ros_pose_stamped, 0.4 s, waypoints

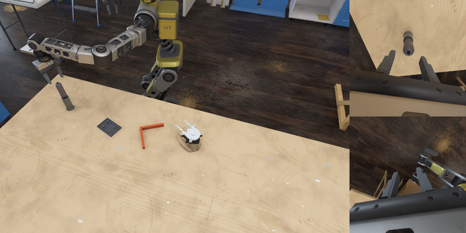R 340 -206 248, 0 0 -100, -87 -50 0, 40. L 478 479 225, 0 0 -100, 59 81 1, 57. Base. Camera -212 1348 1002, 5 -64 -76, -100 -8 -1
right_pose: {position: {x: 0.3396, y: -0.2056, z: 0.2478}, orientation: {x: 0.865, y: -0.501, z: 0.000, w: 0.001}}
right_gripper: {position: 0.0404}
left_pose: {position: {x: 0.4775, y: 0.4787, z: 0.2249}, orientation: {x: 0.309, y: 0.951, z: 0.002, w: 0.001}}
left_gripper: {position: 0.0568}
base: {forward: 0.0000, left: 0.0000, turn_left: 0.000}

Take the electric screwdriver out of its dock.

left_pose: {position: {x: 0.4757, y: 0.4822, z: 0.1474}, orientation: {x: 0.309, y: 0.951, z: 0.002, w: 0.002}}
left_gripper: {position: 0.0508}
